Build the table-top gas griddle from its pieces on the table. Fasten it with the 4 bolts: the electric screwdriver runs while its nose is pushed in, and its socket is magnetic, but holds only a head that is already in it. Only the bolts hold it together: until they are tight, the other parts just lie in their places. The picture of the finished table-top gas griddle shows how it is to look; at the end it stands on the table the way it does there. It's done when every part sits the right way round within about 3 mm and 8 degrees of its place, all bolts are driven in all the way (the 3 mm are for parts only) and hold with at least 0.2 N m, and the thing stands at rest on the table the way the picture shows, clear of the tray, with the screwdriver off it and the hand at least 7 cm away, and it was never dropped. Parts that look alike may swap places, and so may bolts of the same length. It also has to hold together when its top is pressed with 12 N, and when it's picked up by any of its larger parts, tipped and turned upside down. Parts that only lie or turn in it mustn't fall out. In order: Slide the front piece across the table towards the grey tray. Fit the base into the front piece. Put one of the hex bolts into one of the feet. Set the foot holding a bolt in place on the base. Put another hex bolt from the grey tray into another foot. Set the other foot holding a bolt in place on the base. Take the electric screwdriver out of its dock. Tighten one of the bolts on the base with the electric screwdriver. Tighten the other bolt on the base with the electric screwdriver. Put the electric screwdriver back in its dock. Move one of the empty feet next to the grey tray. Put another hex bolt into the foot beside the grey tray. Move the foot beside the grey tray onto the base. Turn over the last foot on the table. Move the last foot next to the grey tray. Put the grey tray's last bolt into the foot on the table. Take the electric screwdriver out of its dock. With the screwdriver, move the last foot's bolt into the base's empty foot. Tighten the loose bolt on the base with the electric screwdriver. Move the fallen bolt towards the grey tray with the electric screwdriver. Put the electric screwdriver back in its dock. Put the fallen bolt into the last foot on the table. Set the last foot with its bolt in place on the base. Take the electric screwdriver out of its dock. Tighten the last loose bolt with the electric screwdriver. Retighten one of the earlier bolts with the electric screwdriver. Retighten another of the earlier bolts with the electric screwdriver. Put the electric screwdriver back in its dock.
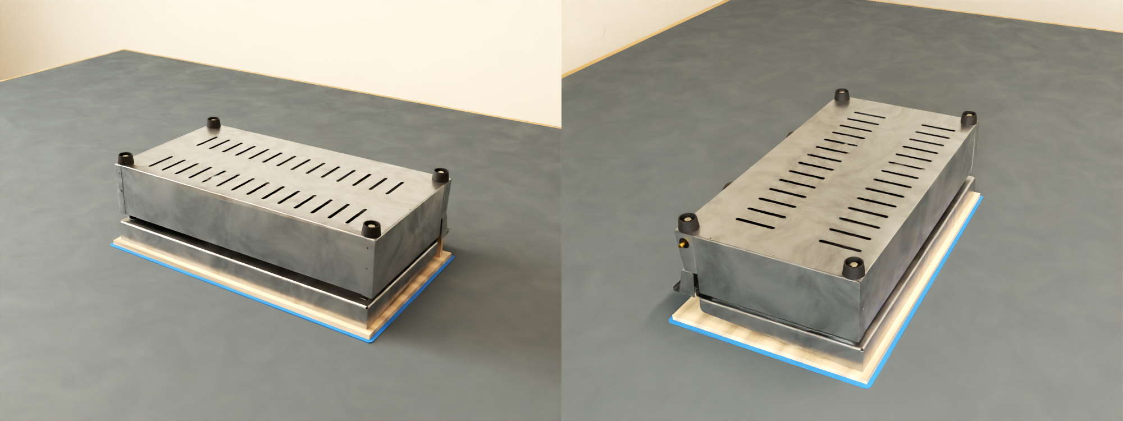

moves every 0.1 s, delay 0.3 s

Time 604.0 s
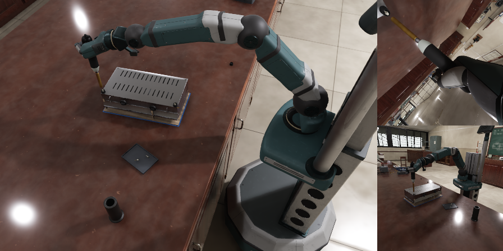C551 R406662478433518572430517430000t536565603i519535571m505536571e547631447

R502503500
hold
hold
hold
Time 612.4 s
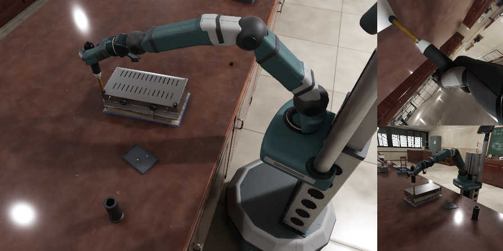C551 R406668478433519572430517430000t536565602i520535571m505535571e546632447

hold
R499503501
R499499501
R500494502
R500489502
R500483502t498508495
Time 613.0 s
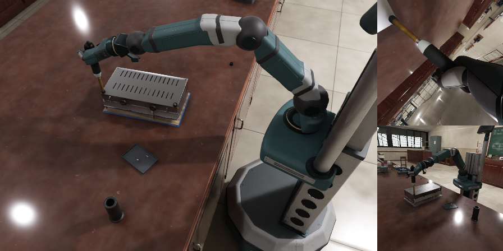C551 R406668478433520572430517430000t536565602i520535571m505535571e546632447

R501478501m501509479
R501485500
R500493500
hold
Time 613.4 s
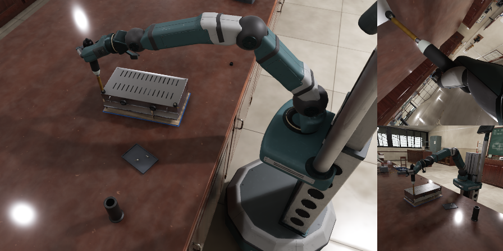C551 R406662479433518572430517430000t536565602i520535571m506535571e547631447

hold
hold
hold
hold
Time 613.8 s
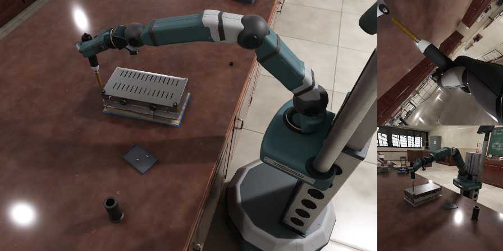C551 R406660479433518572430517431000t536565602i520535571m505535571e547631447

hold
hold
hold
hold
hold
hold
hold
hold
hold
hold
hold
hold
hold
hold
hold
hold
hold
hold
hold
hold
hold
Rm500509480
hold
hold
hold
hold
hold
hold
hold
hold
hold
hold
Rm501509480
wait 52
Ri501511484
hold
hold
hold
hold
hold
hold
Rt497508495
hold
hold
hold
hold
hold
hold
Ri502511484
hold
hold
hold
hold
hold
Rt498508495
hold
hold
hold
hold
hold
hold
hold
hold
hold
hold
hold
hold
hold
hold
hold
hold
hold
hold
hold
hold
hold
Rt498507496
hold
hold
hold
hold
hold
hold
hold
hold
hold
Rt497508495
hold
hold
Rm500510481
hold
hold
hold
hold
hold
hold
Rm501509480
hold
hold
hold
Rt498508495
hold
hold
hold
hold
hold
hold
hold
R508498497
R518498494
R532497490500499499500
R543497487
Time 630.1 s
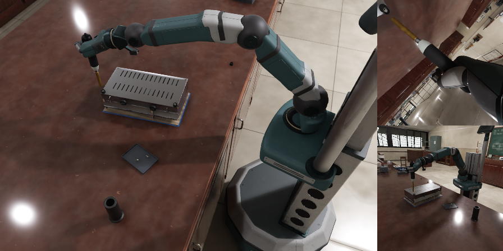C551 R407661479433518572430517430000t536565602i520535571m505536571e548630447

R551496485500499499500
R555496485500499499500
R555497485500499498500
R555496484500499498500
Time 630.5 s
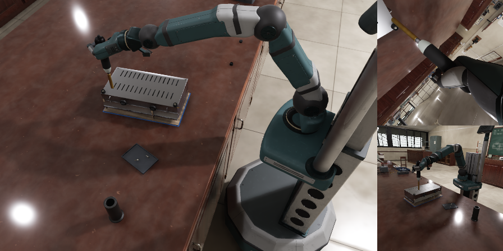C551 R423659473432517571431518430000t536565602i520535571m505535571e562619444

R554496484500498498500
R554496484
R553496484499498498500
R553496484500498498500
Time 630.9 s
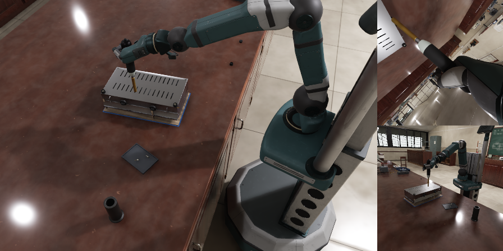C551 R448658465430517569434519428000t536565602i520535571m505535571e583610440

R550498486500498498500
R546500488500498498500
R532506491
R515513496
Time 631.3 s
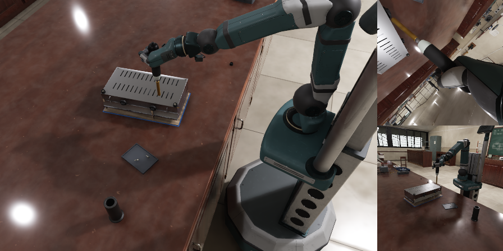C551 R467657460428517567436520426000t536565602i520535571m505535571e605607438

R502514499
hold
hold
hold
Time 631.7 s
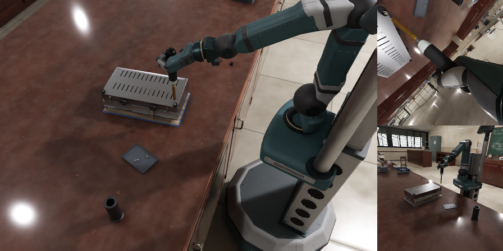C551 R475661457427518566437521425000t536565602i520535571m505535571e612607437

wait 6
Rt497507494
hold
Rt497507495
hold
hold
hold
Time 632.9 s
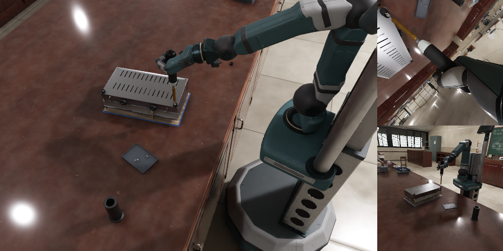C551 R475661457427518566437521425000t536565602i520535571m505535571e612607437

hold
Rt498506497
hold
hold
hold
hold
hold
hold
hold
Rm501509479
Rt497506497
hold
hold
hold
hold
hold
hold
hold
hold
hold
Rt498506496
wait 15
Rt498507496
hold
hold
hold
Rm500509480
hold
hold
hold
hold
hold
hold
hold
hold
hold
hold
hold
Rm501509479
R499503498498500500500
R498508496497500501500
R498511496
R499510498
R500505500
hold
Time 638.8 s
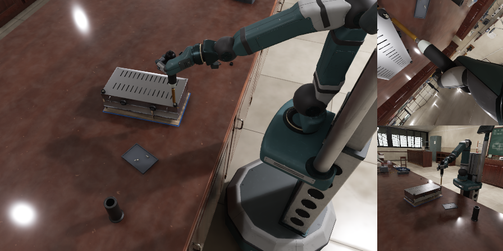C551 R475663456427519566437519425000t536565602i520535571m505535571e610607437

R501500501
hold
R502499501
R502499501499500499500t497507496
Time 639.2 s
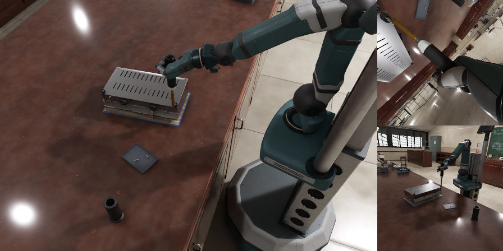C551 R475666456427519566437519425000t536565602i520535571m505535571e609607437

hold
R501499501
R501499501499500500500
hold
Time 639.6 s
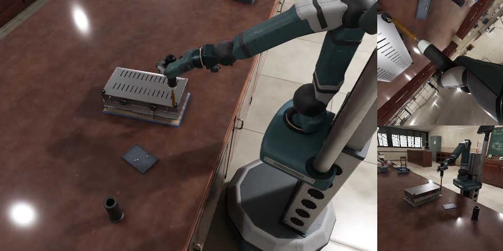C551 R475666457428519566436519425000t536565602i520535571m505535571e609607437

R500496500m501509480
R500491499
R502488502500500499500
R504489506500501499500
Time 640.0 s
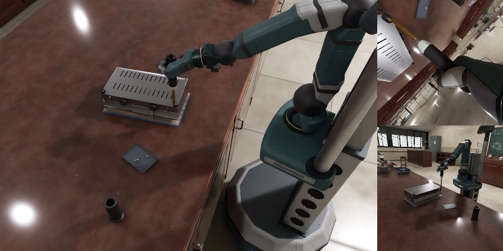C551 R475665457428519567436518425000t536565602i520535571m505535571e610607437

R503492506
R501496503499501500500
hold
hold
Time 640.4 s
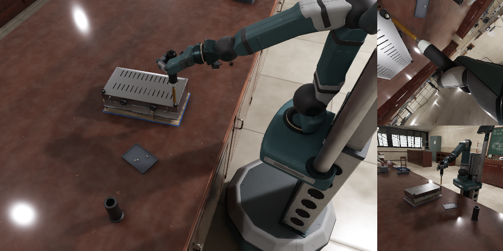C551 R476661459429519567435519426000t536565602i520535571m506535571e612607437

hold
hold
hold
hold
hold
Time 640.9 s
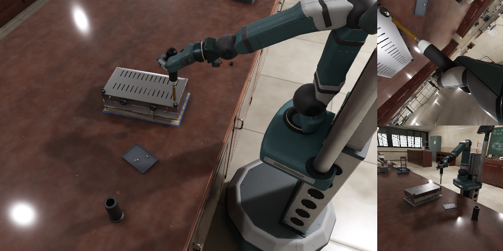C551 R476661459429519568435518426000t536565602i520535571m505535571e612607437

Rt498507495
hold
hold
Rt498507496
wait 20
Rt497507496
Rm500509479
hold
hold
hold
hold
hold
hold
Rm501509480
hold
hold
hold
hold
hold
hold
hold
hold
hold
hold
hold
hold
hold
R501502498500499500500
R501505496501499500500
R502507495502498500500t498507495
R502507494502498500500
R501505495
R500502498500499499500t498507496
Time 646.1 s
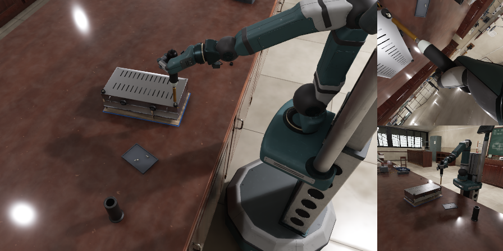C551 R476663458428517567436519426000t536565602i520535571m505535571e612607437

hold
hold
hold
hold
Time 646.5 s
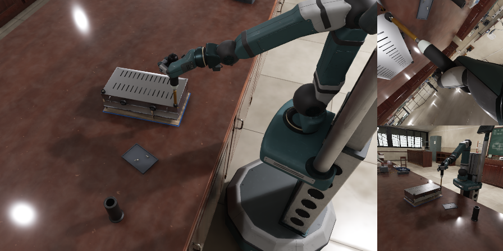C551 R477664457427517566437520425000t536565602i520535571m505535571e611607437

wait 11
R501500499
R501501500
R501502500
R500502500
R499502500
R499502500
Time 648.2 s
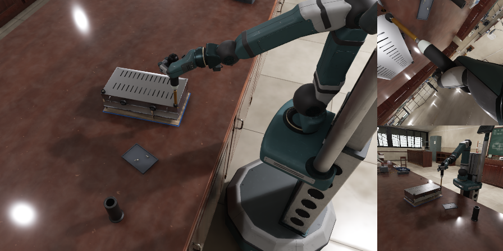C551 R477665457427516566437520425000t536565602i520535571m505535571e611607437

R499502501
R500502501
R499503501500500500500
hold
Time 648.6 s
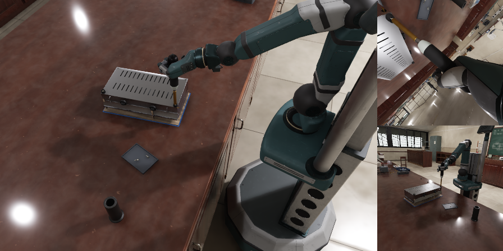C551 R476665457427517566437520425000t536565602i520535571m505535571e611607437

hold
hold
hold
hold
hold
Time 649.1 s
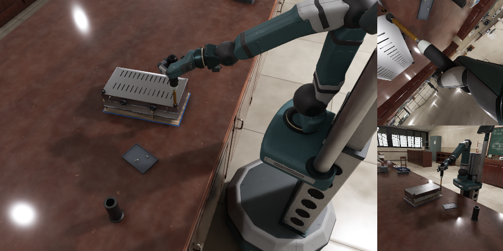C551 R476665457427517566437520425000t536565602i520535571m505535571e610607437

R500503500t497507496
hold
R500503501
hold
R500503501
R500503501
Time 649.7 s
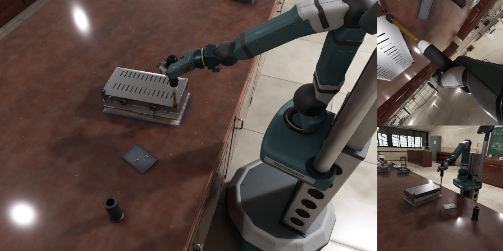C551 R476666457427517566437520425000t536565602i519535571m505535571e610607437

hold
hold
R500503501
hold
